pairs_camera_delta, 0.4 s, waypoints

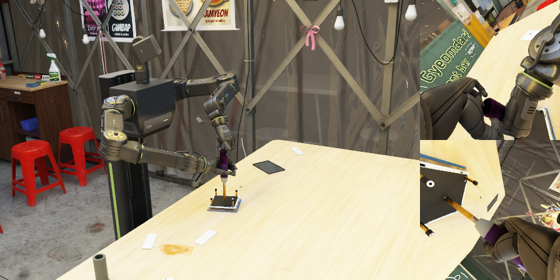R 95 136 1803, 95 31 -8, 14 -17 97, 0, tips 12 40 101, 18 43 103, 4 38 101, -10 41 103, -23 39 90. L 57 58 1782, 5 95 31, -43 -26 86, 30, tips 13 -10 91, 13 -69 91, 5 -37 61, -9 -34 55, -18 -33 50. Base. Camera 837, -5 -95 -31

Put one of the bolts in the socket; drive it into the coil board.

R: position x=+0 y=+0 z=+0 rotation rx=+0.1 ry=+0.0 rz=+0.0 grip=+1 thumb thumb_x=+8 thumb_y=+26 thumb_z=-15 index index_x=-2 index_y=-24 index_z=-15 middle middle_x=+0 middle_y=-2 middle_z=-1 ring ring_x=+0 ring_y=+1 ring_z=+0 little little_x=+0 little_y=-1 little_z=+0 | L: position x=+0 y=+1 z=+1 rotation rx=+0.1 ry=-0.1 rz=+0.1 grip=-8 thumb thumb_x=+0 thumb_y=-5 thumb_z=+0 index index_x=+0 index_y=+5 index_z=+1 middle middle_x=-1 middle_y=+0 middle_z=+2 ring ring_x=+0 ring_y=+0 ring_z=-1 little little_x=+0 little_y=+0 little_z=+0 | base forward=+0 left=+0 turn_left=+0.0
